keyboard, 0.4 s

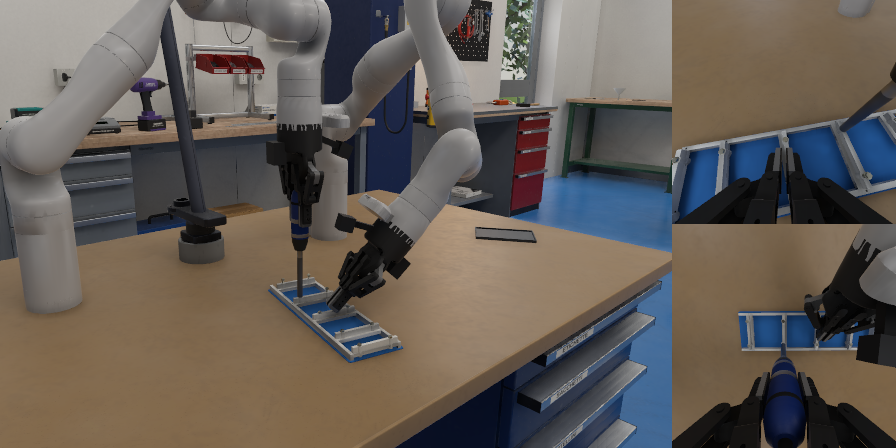R -59 228 927, 0 100 0, 47 0 -88, 30. L 11 362 869, -64 74 -21, -31 0 95, 4. Camera 408, 0 26 96, 100 -1 0

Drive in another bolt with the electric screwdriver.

R> d17 r16 w9 x30 L> a1 r5 z3
